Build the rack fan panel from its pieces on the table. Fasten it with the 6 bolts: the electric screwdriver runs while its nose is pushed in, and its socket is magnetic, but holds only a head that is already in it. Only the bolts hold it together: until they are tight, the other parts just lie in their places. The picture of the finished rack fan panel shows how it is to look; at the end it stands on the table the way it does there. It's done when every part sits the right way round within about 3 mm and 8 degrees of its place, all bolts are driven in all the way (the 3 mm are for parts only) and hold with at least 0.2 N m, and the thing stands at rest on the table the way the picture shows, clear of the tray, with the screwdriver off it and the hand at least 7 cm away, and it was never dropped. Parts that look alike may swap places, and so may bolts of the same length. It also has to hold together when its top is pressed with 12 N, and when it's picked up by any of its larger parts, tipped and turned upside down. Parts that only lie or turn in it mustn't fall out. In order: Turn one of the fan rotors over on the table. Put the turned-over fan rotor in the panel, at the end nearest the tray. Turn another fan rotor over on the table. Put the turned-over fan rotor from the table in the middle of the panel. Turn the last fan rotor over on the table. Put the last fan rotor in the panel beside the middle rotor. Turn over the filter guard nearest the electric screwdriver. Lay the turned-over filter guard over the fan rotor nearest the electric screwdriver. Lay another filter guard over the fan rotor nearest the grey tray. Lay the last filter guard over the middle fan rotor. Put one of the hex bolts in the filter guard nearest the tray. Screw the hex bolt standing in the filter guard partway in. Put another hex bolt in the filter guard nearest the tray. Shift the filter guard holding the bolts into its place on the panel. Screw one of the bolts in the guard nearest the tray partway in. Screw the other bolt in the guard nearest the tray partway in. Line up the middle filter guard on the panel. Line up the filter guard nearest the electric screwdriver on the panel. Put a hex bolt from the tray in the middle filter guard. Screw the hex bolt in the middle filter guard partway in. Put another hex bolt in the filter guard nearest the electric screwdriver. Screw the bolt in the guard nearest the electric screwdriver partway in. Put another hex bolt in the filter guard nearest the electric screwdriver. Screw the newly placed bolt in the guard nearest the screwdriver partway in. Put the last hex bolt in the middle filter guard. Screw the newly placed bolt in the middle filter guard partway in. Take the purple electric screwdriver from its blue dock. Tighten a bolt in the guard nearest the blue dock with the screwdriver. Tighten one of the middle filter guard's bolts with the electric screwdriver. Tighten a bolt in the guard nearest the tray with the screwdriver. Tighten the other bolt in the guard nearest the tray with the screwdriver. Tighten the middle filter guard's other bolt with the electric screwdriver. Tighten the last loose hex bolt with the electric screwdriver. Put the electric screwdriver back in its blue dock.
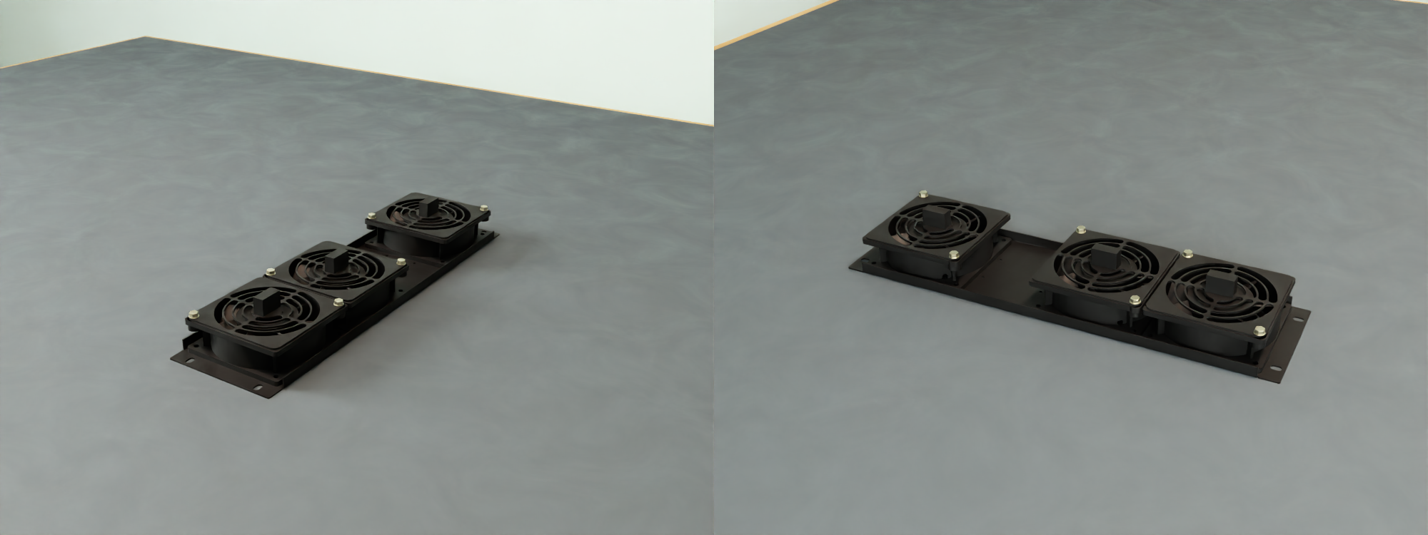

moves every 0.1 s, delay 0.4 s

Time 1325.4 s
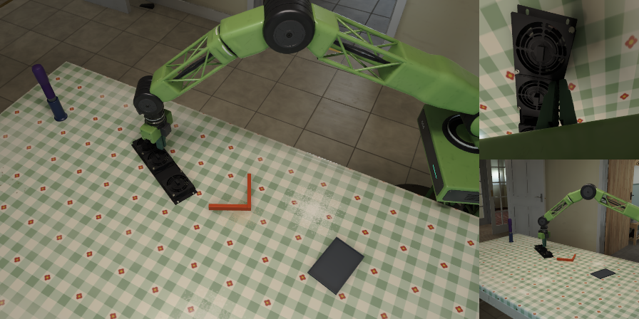C551 R433768477500600501549500587005e531642475

hold
hold
hold
R500500501
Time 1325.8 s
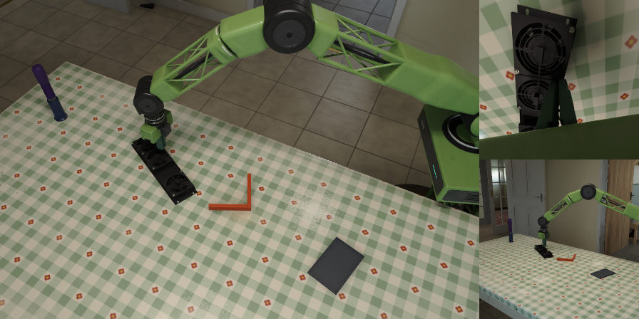C551 R433768477500600501549500587005e531642475

R500501501500502500500
R500501501500511500500
R500502501500521500500
R500502501500531500500
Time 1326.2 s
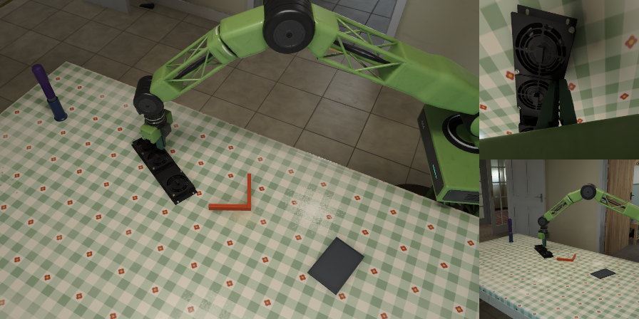C551 R433768477500600501549500587005e531642475

R500502501500538500500
R500502501500541500500
R500502500500541500500
R500502500500541500500
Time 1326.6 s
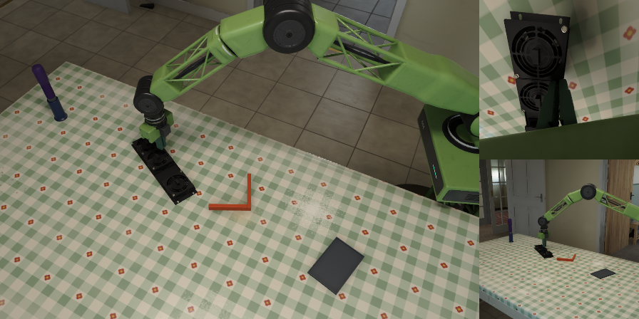C551 R433768477500600501563500578005e531642475

R501502500500541500500
R501502501500541500500
R501502501500541500500
R501501500500542499500
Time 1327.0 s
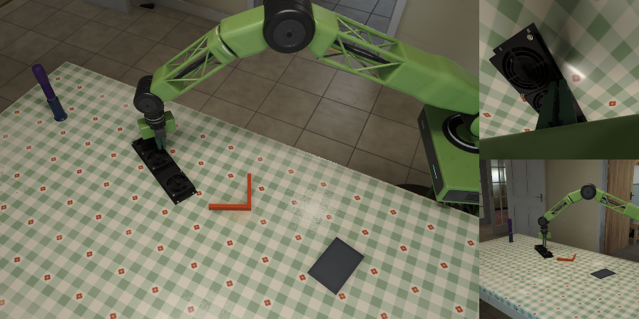C551 R433768478500600501595500531005e531642475

R501501500500538499500
R501502500500531500500
R501502501500521500500
hold
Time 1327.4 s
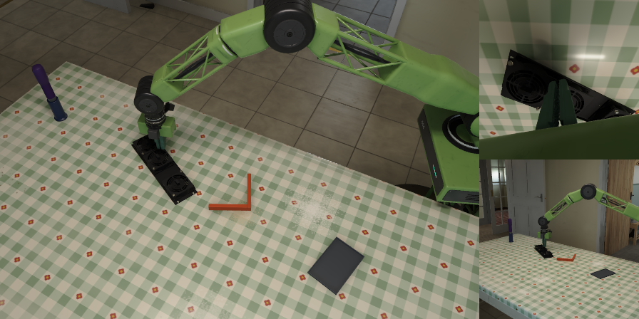C551 R434768478500600501596500471005e531642475

R501502500500502499500
hold
hold
hold
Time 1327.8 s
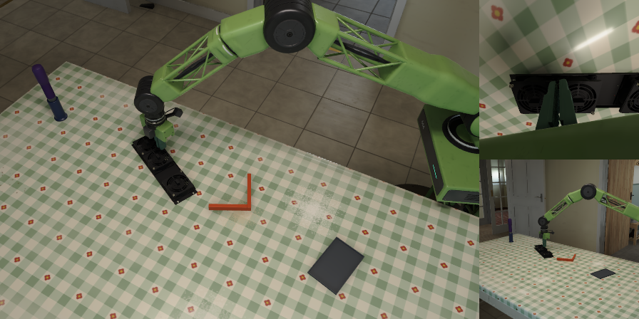C551 R434768478500600500575500433005e531642475

hold
hold
hold
hold
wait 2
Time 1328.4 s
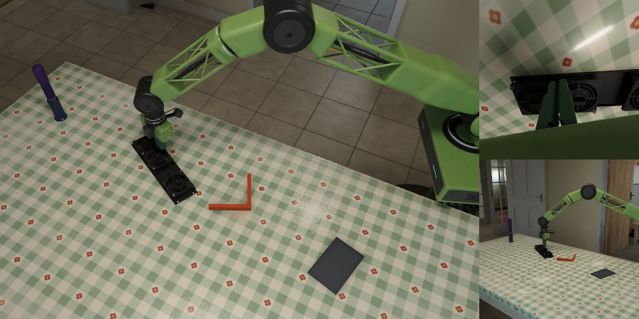C551 R434768478501600500571500430005e531642475

R501502500500504500500
R501502501500513500500
R501502501500524500500
R501502500500534499500
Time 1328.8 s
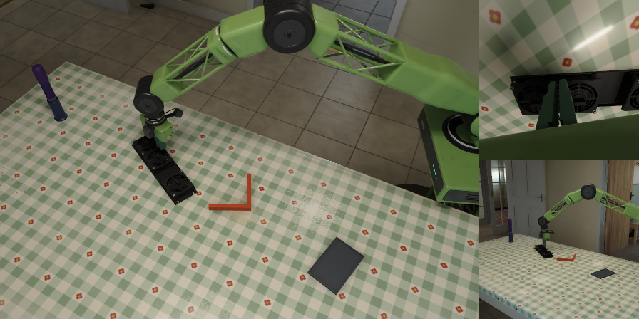C551 R434768478501600500571500430005e531642475

R501502500500539499500
R501502500500541500500
R501502501499542500500
R501502500499542500500
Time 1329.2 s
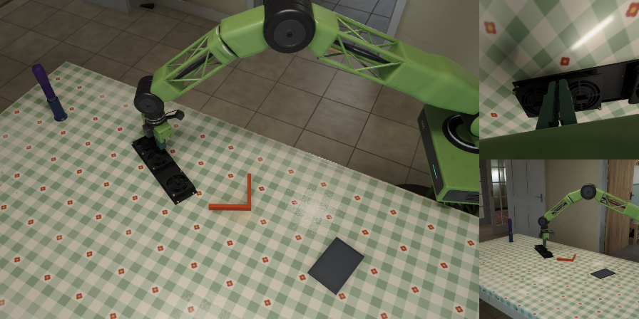C551 R434768478500600500557500418005e531642475

R501502500500542499500
R501502500500542499500
R501502500500542500500
R500502500500542500500
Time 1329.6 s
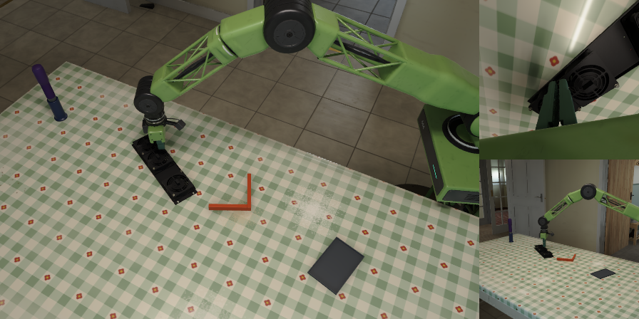C551 R435768478500600499500499400005e531642475

R500502499499542500500
R500502499499542500500
R500502499500542500500
R500501499500542500500
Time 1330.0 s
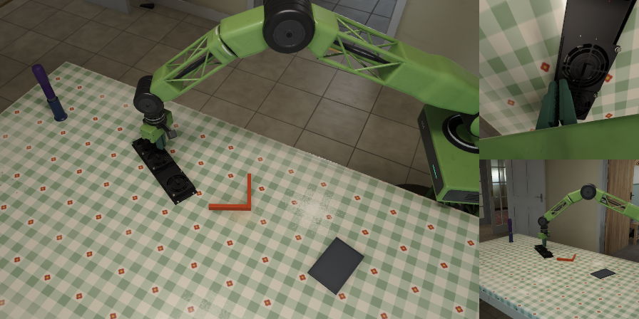C551 R435768477500600499442499419005e531642475

R500501499499542500500
R500501499499542500500
R500501499500542500500
R500501499500542500500
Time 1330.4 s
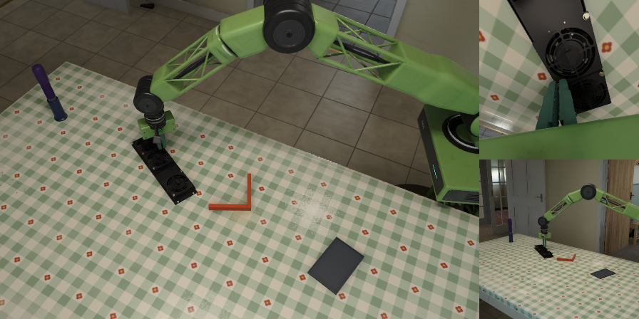C551 R435768477500600499405500468005e531643475

R500501499499542501500
R500501498499542501500
R500501499500542500500
R499501499500542500500
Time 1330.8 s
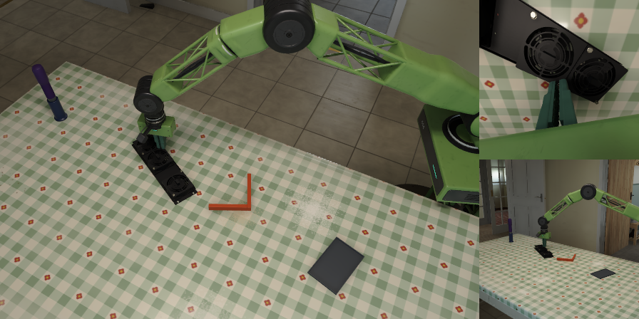C551 R435768476499600499405500530005e531642475

R499501499499537500500
R499502499499530500500
R500502499500519500500
hold
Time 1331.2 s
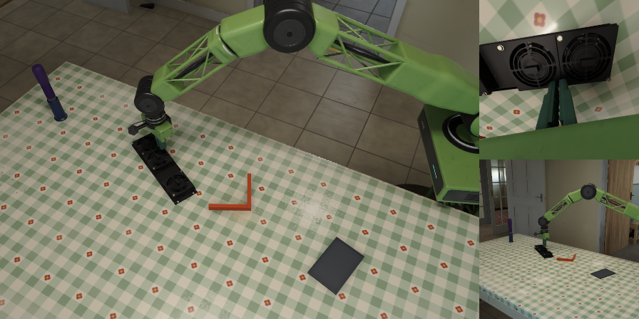C551 R434768476499600500440499580005e531642475

hold
hold
hold
hold
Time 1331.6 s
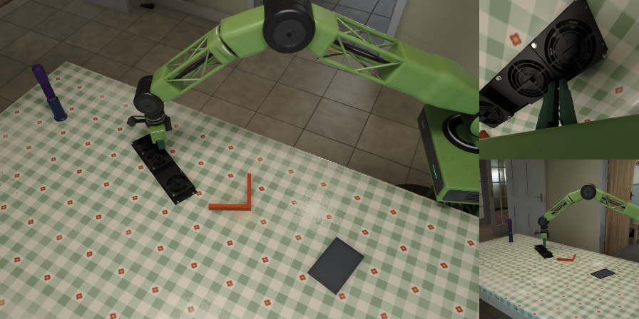C551 R433768476499600500481500598005e531642475

hold
hold
hold
hold
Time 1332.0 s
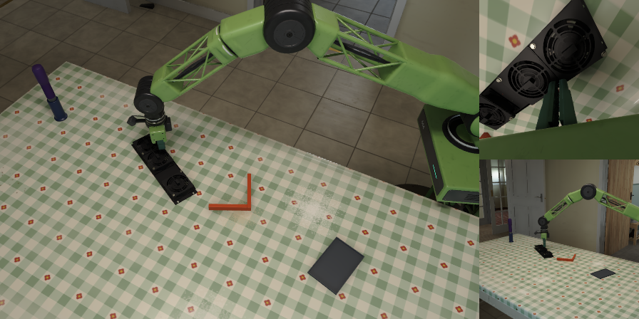C551 R433768476499600500482499598005e531642475

hold
hold
hold
hold
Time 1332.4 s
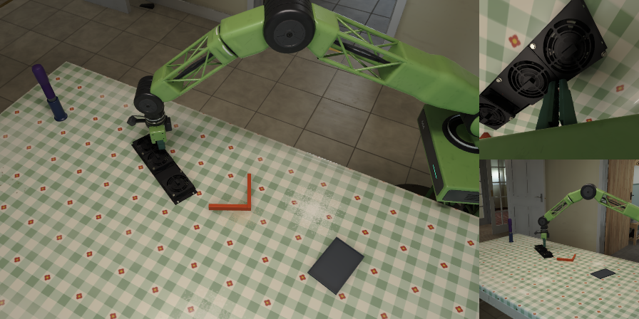C551 R433768476499600500482499598005e531642475

hold
hold
hold
hold
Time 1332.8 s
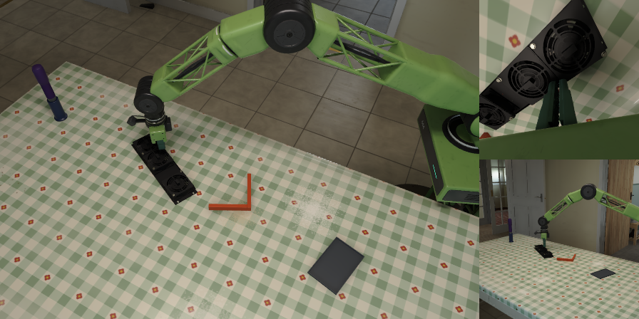C551 R433768476499600500482499598005e531642475

hold
hold
hold
hold
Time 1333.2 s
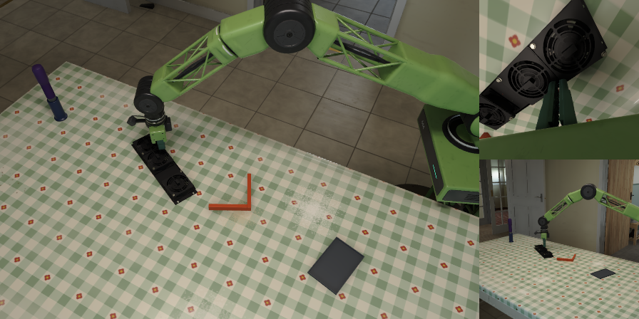C551 R433768476499600500482499598005e531642475

hold
hold
hold
hold
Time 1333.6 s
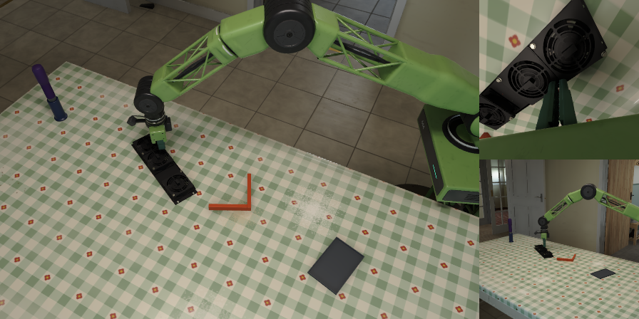C551 R433768476499600500482499598005e531642475

hold
hold
hold
hold
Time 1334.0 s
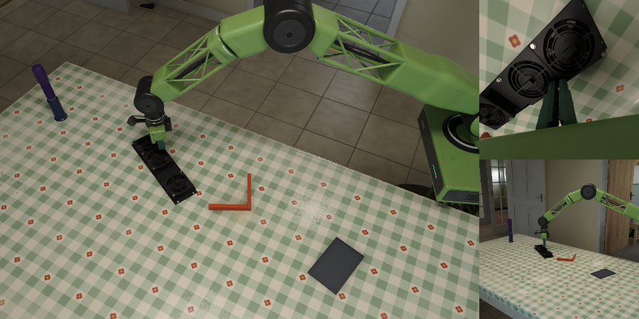C551 R433768476499600500482499598005e531642475

hold
hold
hold
hold
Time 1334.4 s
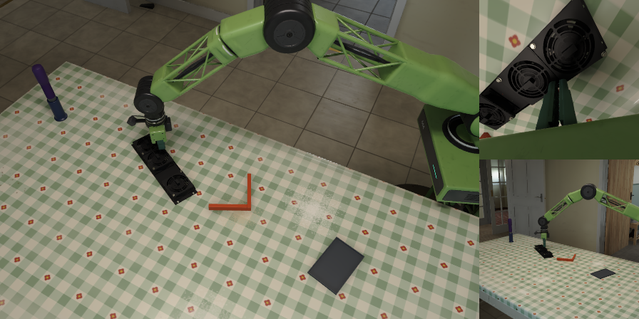C551 R433768476499600500482499598005e531642475

hold
hold
hold
hold
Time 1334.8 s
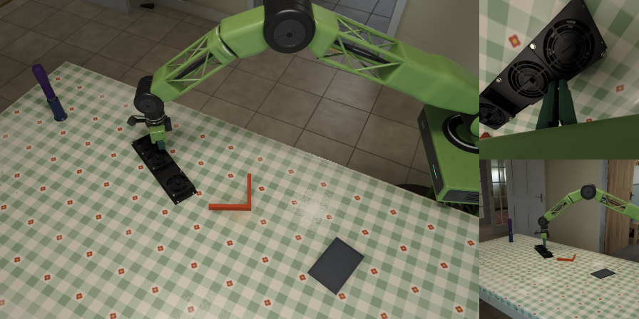C551 R433768476499600500482499598005e531642475

hold
hold
hold
hold
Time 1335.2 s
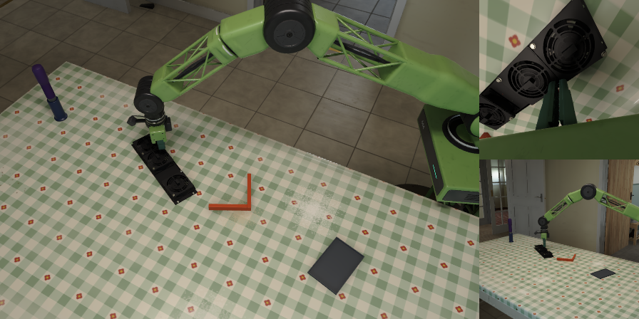C551 R433768476499600500482499598005e531642475

hold
hold
hold
hold
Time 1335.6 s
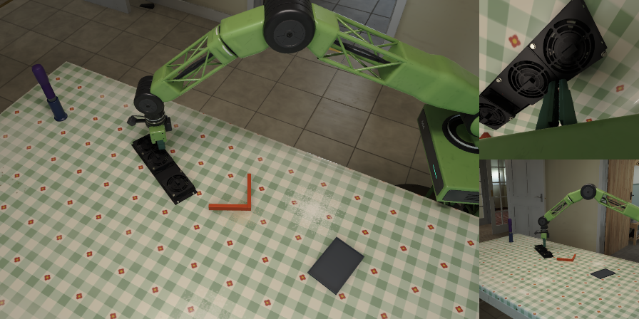C551 R433768476499600500482499598005e531642475

hold
hold
hold
hold
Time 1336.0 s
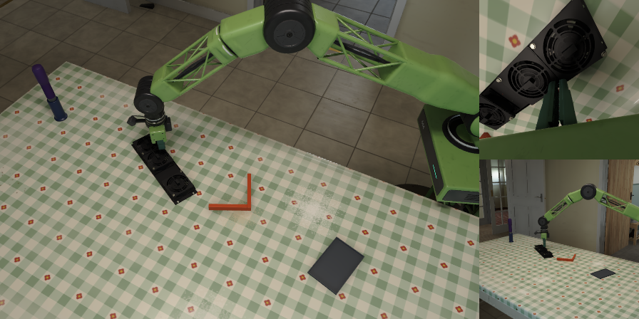C551 R433768476499600500482499598005e531642475

hold
hold
hold
hold
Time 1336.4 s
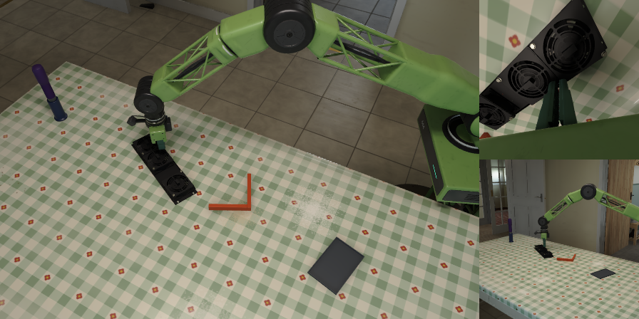C551 R433768476499600500482499598005e531642475

hold
hold
hold
hold
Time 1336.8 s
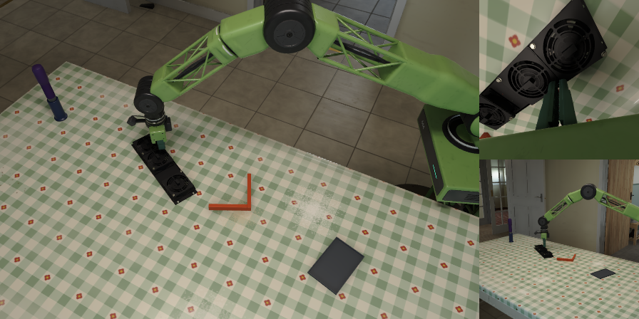C551 R433768476499600500482499598005e531642475

hold
hold
hold
hold
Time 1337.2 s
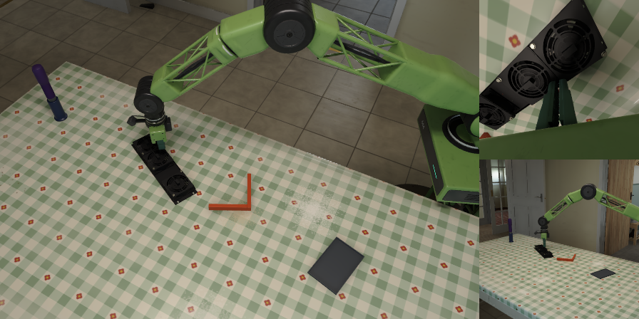C551 R433768476499600500482499598005e531642475

hold
hold
hold
hold
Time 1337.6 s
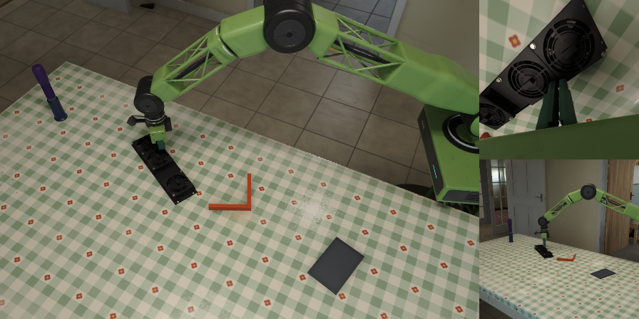C551 R433768476499600500482499598005e531642475

hold
hold
hold
hold
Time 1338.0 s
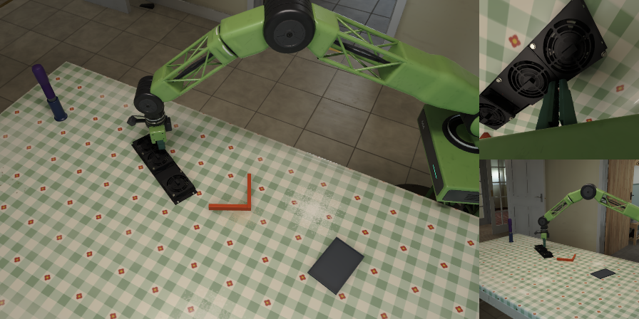C551 R433768476499600500482499598005e531642475

hold
hold
hold
hold
hold
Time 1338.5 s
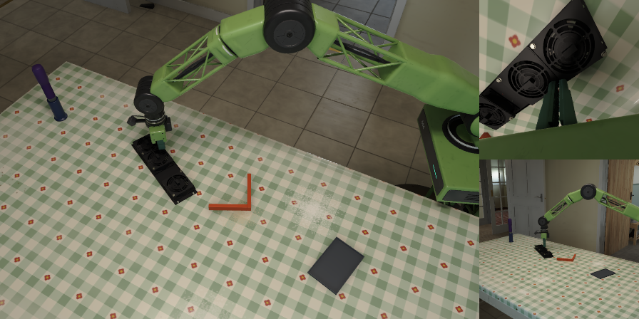C551 R433768476499600500482499598005e531642475

hold
hold
hold
hold
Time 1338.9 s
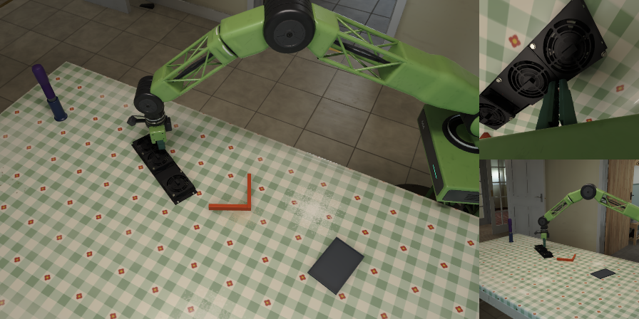C551 R433768476499600500482499598005e531642475

hold
hold
hold
hold
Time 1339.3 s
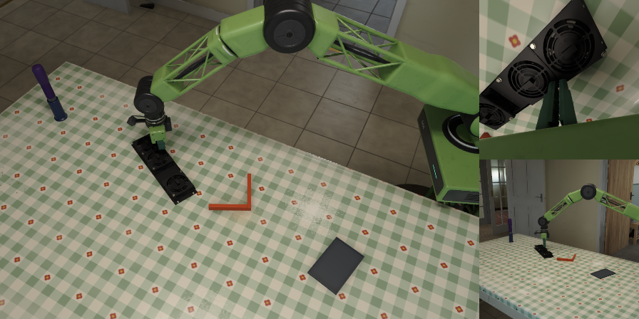C551 R433768476499600500482499598005e531642475

hold
hold
hold
hold
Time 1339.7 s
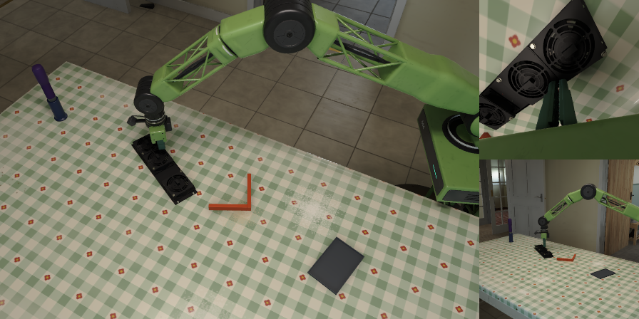C551 R433768476499600500482499598005e531642475

hold
hold
hold
hold
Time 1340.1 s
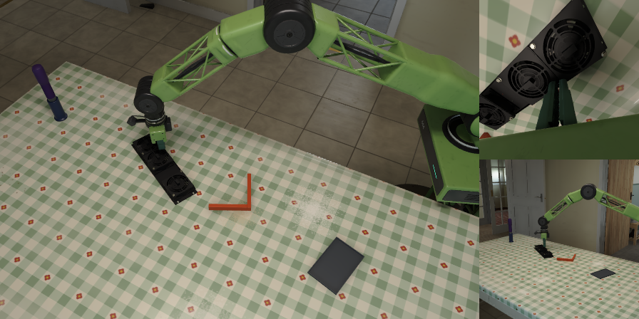C551 R433768476499600500482499598005e531642475

hold
hold
hold
R500501500
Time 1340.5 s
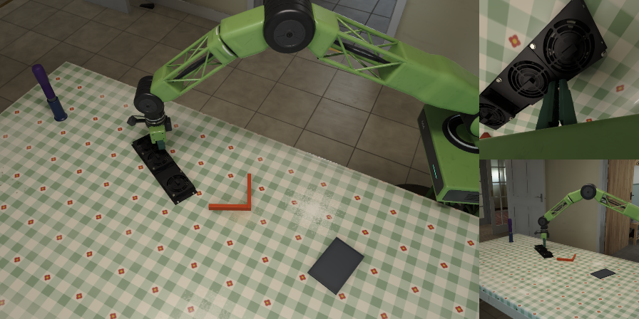C551 R433768476499600500482499598005e531642475

hold
R500500500
hold
R500500500500500500514
